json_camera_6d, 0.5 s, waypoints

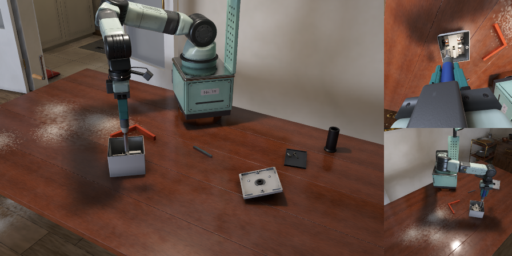R -224 -50 1286, -1 87 49, -18 -49 85, 30. Camera 820, 1 -87 -49
{"arm": {"position": [-0.224, -0.050, 1.286], "rotation": [-0.984, 0.084, -0.160, -0.181, -0.487, 0.854], "gripper": 0.030}}

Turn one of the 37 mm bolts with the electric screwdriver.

{"arm": {"position": [-0.240, -0.036, 1.291], "rotation": [-0.988, 0.072, -0.136, -0.154, -0.489, 0.859], "gripper": 0.000}}
